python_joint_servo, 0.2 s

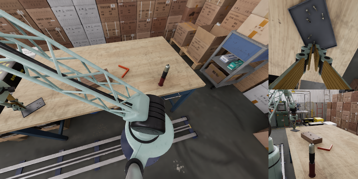R joints -20 48 89 10 34 144, 890 351 33, 13 15 -98, -75 66 0, 6. Torso joints 9. Base. Camera 17 149 668, 29 -49 -82, -86 -51 0
arm.servo_j([-0.353, 0.841, 1.546, 0.169, 0.587, 2.517])
arm.gripper.move(0.006)
torso.move(0.009)
base.move(0.000, 0.000, 0.000)

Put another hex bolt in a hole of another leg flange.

arm.servo_j([-0.316, 0.818, 1.529, 0.240, 0.682, 2.352])
arm.gripper.move(0.000)
